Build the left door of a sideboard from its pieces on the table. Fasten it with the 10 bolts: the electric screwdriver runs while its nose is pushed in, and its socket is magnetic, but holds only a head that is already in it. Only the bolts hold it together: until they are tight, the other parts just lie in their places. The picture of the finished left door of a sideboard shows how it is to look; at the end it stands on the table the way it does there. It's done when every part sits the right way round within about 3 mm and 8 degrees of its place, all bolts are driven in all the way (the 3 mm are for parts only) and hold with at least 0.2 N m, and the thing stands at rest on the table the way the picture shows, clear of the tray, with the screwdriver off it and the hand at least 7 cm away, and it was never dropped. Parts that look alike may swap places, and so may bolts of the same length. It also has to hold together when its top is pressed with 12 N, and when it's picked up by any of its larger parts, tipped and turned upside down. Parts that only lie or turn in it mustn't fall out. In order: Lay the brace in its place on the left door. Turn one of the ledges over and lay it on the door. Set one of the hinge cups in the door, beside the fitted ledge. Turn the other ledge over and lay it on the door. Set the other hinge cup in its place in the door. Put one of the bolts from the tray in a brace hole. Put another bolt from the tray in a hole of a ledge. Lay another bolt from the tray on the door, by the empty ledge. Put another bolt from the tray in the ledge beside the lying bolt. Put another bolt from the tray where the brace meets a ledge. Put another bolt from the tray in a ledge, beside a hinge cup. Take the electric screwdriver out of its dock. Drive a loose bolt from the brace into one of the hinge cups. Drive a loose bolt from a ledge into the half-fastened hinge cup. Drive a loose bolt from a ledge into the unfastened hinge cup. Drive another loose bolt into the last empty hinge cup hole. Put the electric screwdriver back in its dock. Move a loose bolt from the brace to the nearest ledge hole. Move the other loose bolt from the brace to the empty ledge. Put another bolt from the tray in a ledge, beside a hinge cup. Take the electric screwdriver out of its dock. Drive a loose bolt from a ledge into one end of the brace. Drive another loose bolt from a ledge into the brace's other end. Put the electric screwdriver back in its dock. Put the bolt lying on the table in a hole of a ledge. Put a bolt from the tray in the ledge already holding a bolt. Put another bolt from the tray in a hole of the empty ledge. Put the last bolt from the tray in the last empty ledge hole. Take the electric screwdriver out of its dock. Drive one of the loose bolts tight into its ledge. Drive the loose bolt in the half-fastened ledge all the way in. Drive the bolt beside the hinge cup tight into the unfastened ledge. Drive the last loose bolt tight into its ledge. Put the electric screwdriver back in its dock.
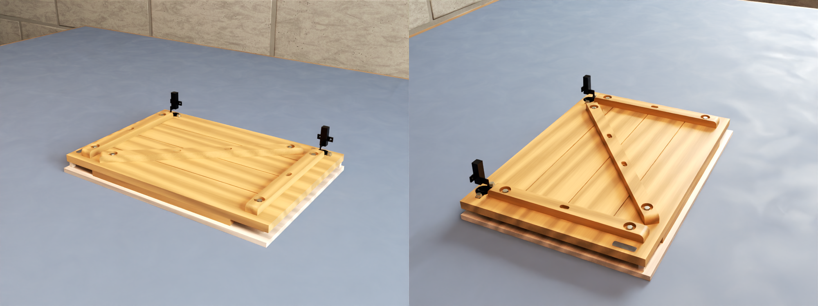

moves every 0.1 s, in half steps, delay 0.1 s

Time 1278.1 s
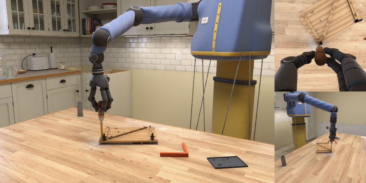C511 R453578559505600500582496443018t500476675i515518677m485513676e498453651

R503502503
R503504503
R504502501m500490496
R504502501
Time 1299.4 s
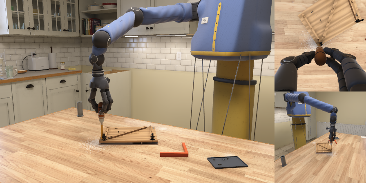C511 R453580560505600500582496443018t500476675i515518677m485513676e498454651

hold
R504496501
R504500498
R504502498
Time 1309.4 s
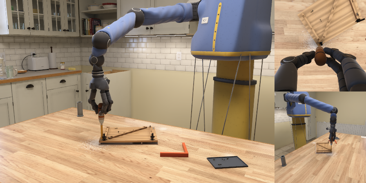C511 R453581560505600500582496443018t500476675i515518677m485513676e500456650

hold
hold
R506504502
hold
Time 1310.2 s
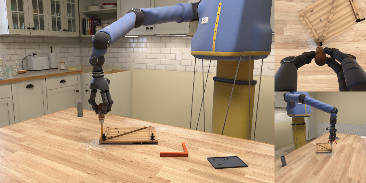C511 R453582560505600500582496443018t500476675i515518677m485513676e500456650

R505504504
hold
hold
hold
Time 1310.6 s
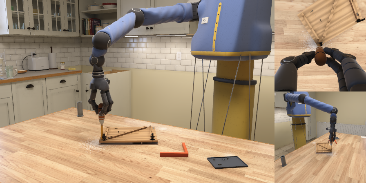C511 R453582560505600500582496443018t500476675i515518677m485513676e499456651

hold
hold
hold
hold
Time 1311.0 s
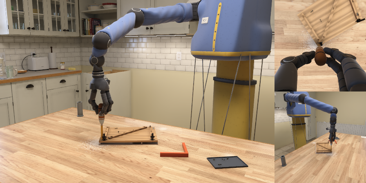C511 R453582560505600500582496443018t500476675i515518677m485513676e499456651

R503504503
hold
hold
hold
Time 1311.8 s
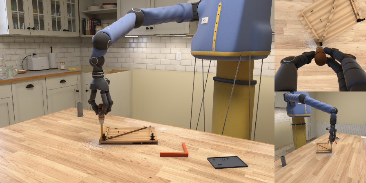C511 R453582560505600500582496443018t500476675i515518677m485513676e500456650

hold
hold
hold
hold
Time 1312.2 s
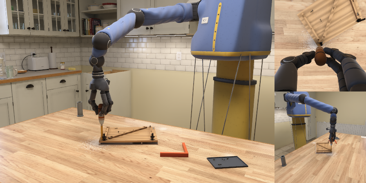C511 R453582560505600500582496443018t500476675i515518677m485513676e500456650

hold
hold
hold
hold
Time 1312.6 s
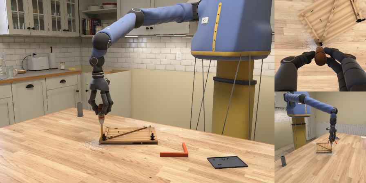C511 R453582560505600500583496444018t500476675i515518677m485514676e500456650

hold
Rt500519492
hold
hold
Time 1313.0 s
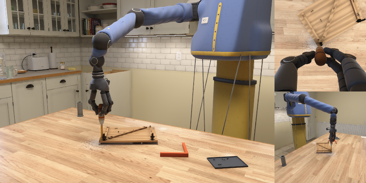C511 R453582560505600500583496444018t500476675i515519677m485513676e500456650

hold
hold
hold
hold
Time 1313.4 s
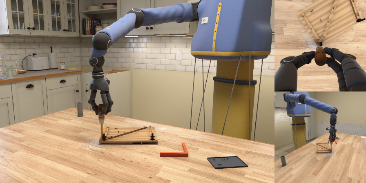C511 R453582560505600500582496443018t500476675i515519677m485513676e500456650

hold
hold
hold
hold
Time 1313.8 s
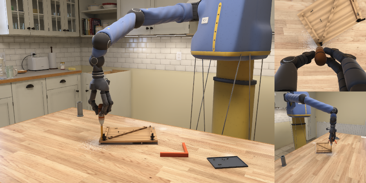C511 R453582560505600500582496443018t500476675i515519677m485513676e500456650

hold
hold
hold
hold
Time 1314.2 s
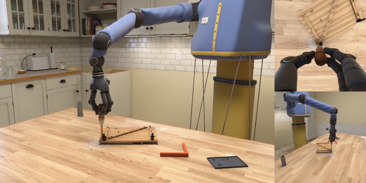C511 R453582560505600500582496443018t500476675i515519677m485513676e500456650

Rm500491496
hold
hold
hold
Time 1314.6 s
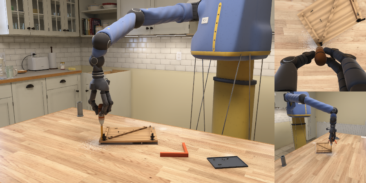C511 R453582560505600500582496443018t500476675i515519677m485513676e500456650

hold
hold
hold
hold
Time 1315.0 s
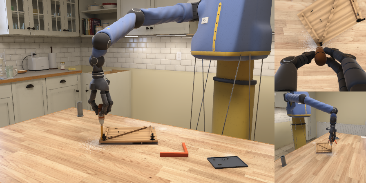C511 R453582560505600500582496443018t500476675i515519677m485513676e500456650

hold
hold
hold
hold
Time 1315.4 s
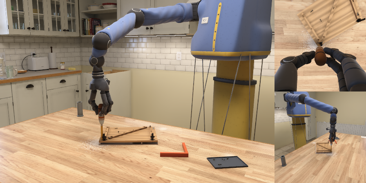C511 R453582560505600500582496443018t500476675i515519677m485513676e500456650

hold
hold
hold
hold
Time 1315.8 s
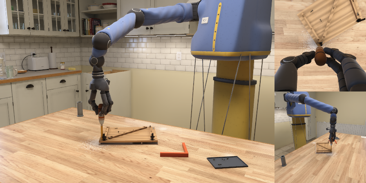C511 R453582560505600500582496443018t500476675i515519677m485513676e500456650

hold
hold
hold
hold
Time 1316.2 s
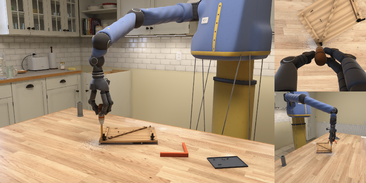C511 R453582560505600500582496443018t500476675i515519677m485513676e500456650

hold
hold
hold
Rm500491497
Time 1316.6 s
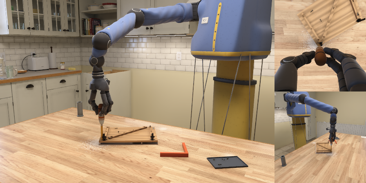C511 R453582560505600500582496443018t500476675i515519677m485513676e500456650

hold
hold
Ri500478490
hold
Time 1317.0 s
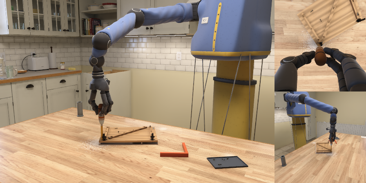C511 R453582560505600500582496443018t500476675i515519677m485513676e500456650

hold
hold
hold
hold
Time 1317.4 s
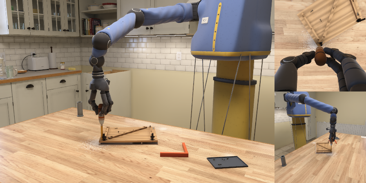C511 R453582560505600500582496443018t500476675i515519677m485513676e500456650

hold
hold
hold
hold
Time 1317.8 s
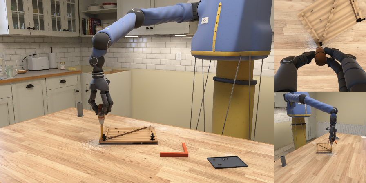C511 R453582560505600500582496443018t500476675i515519677m485513676e500456650

hold
hold
hold
hold
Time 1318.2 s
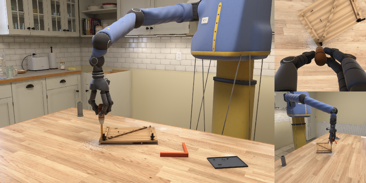C511 R453582560505600500582496443018t500476675i515519677m485513676e500456650

hold
hold
hold
hold
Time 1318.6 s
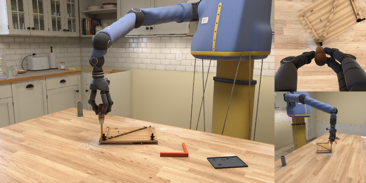C511 R453582560505600500582496443018t500476675i515519677m485513676e500456650

hold
hold
hold
hold
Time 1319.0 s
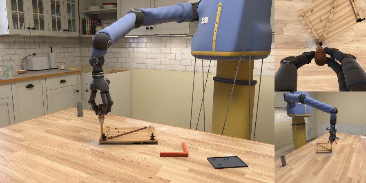C511 R453582560505600500582496443018t500476675i515519677m485513676e500456650

hold
hold
hold
hold
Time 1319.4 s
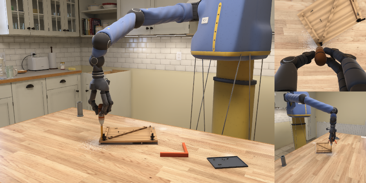C511 R453582560505600500582496443018t500476675i515519677m485513676e500456650

hold
R505500504500496500500
R505498504500488500500
R502498504500484500500
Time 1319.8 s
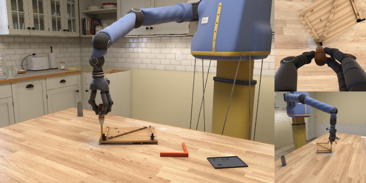C511 R453582560505600500583496444018t500476675i515519677m485513676e499456650

R505496504500484500500
R506496502502488501500
R506494502
R504494501500502500500m500491496
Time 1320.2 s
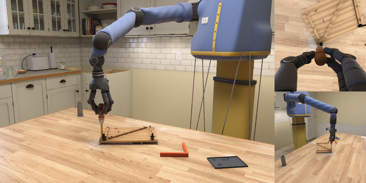C511 R453582560505600500588496453018t500475675i515519677m485513676e500455650

R503492503500508500500
R503492503500514500500
R502492501500518500500
R502492501
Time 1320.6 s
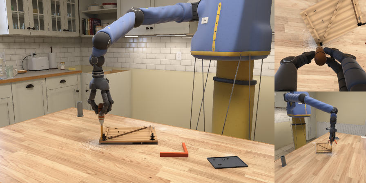C511 R453582560505600500587496450018t500475675i515519677m485513676e499455651

R504494498500500500500
R506492499500492500500
R506492502502488501500
R505494504
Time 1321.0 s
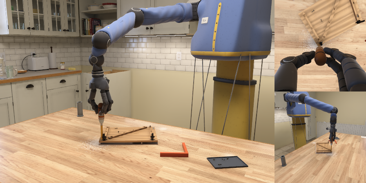C511 R453581559505600500584496446018t500475675i515519677m485513676e499455650

R505496504500502500500
R503496505500506500500
R505496504500506500500
R506496499
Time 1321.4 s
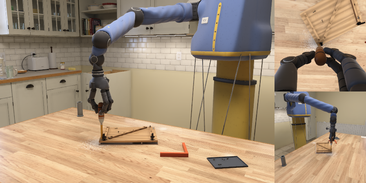C511 R453581560505600500585496448018t500475675i515519677m485513676e499455651

hold
hold
hold
hold
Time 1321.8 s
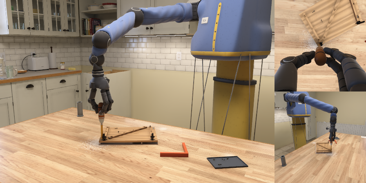C511 R453581560505600500585496447018t500475675i515519677m485513676e499455651

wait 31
R504490501
R506480502
R506466502
R506456502
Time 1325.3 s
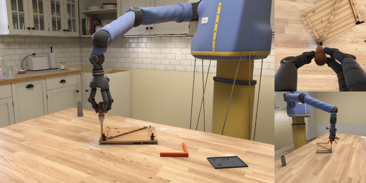C511 R453580560505600500585496447018t500475675i515519677m485513676e498454652

R504458498
R498466496
R499480494
hold
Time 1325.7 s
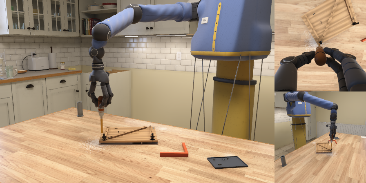C511 R453571559505600500585496447018t500475675i515519677m485513676e497449653

hold
hold
hold
hold
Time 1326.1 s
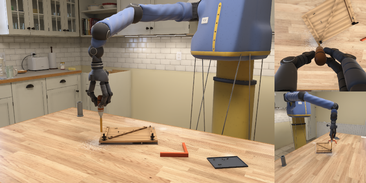C511 R453571559505600500585496447018t500475675i515519677m485513676e497449652

hold
R504496501
hold
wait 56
R509496508498506499500
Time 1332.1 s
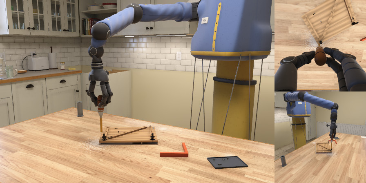C511 R453571559505600500585496447018t500475675i515519677m485513676e497449652

R516496518496514499500
R522496534492526501500e453494570
R531494547490536500500
R541494554487544497500
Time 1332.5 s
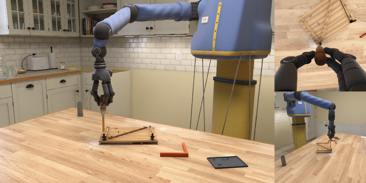C511 R456571564504600495576494435018t500475675i515518677m485513676e490447662

R550500559484548494500e441528628
R553500562482550493500
R554498566482552490500
R553496570482556487500
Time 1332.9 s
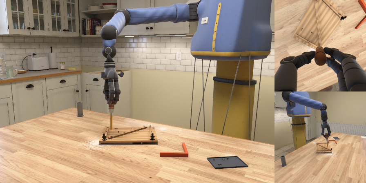C511 R466571577503598482547483413018t500475675i515519677m485513676e477451691

R557500579480558483500e477550647
R557502581477560481500
R556504583477560478500
R554504582478558476500e508556647
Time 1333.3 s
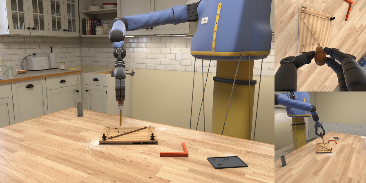C511 R477571592502595468508468406018t500475675i515518677m485513676e472461723

R560506581478558474500
R566510581477558471500e528554648
R566514581477556468500
R563514581476554467500
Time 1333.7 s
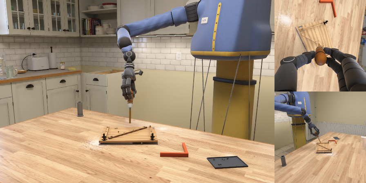C511 R491574611501587450454456423018t500475675i515518677m485513676e475473755

R560518581475552464500e553542643
R557520579475550464500
R555520574475548461500
R553522570475548458500e565522619
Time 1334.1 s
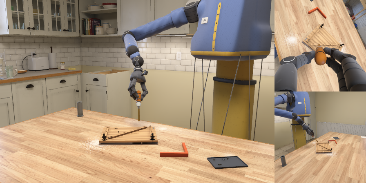C511 R504578629499577436418463456018t500475675i515518677m485513676e486482785

R548524564475544458500
R542526559476540460500
R536522548480534465500
R526516535482524472500
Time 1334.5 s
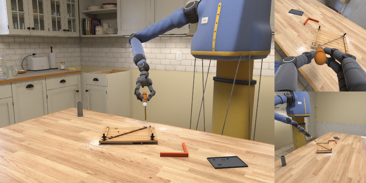C511 R513583642498566424401487491018t500475675i515518677m485513676e499487807

R524510525488514483500
R523506519
R519510508
R512520502
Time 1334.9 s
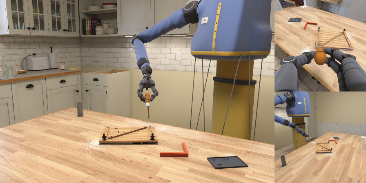C511 R518585647498561421400498501018t500475675i515518677m485513676e505488814

R507514498e498504496
R504504498
hold
hold
